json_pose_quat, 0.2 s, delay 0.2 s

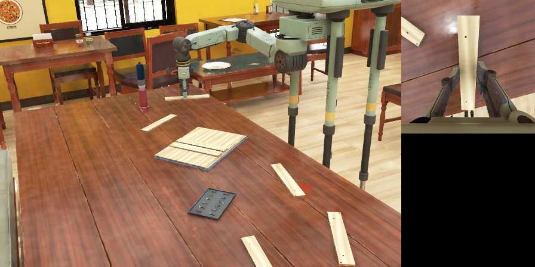R 621 -312 66, -1 -4 -100, -31 -95 4, 35. Base. Camera 1301 1536 690, -35 -85 -39, -92 40 -5
{"arm": {"position": [0.621, -0.312, 0.066], "rotation": [0.020, 0.987, -0.158, 0.000], "gripper": 0.035}, "base": [0.000, 0.000, 0.000]}

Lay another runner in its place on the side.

{"arm": {"position": [0.624, -0.219, 0.068], "rotation": [0.025, 0.995, 0.093, 0.005], "gripper": 0.027}}
